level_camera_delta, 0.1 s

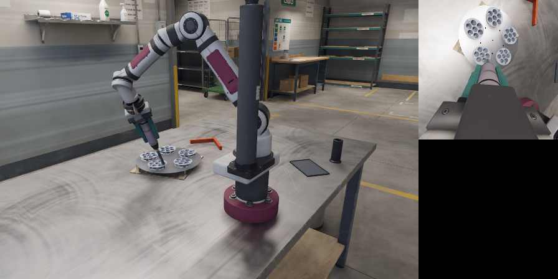R -213 343 1017, 22 88 42, 95 -30 13, 33. Camera 510, 0 33 94, 100 1 0

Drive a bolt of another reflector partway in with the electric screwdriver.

R500495500499500501468
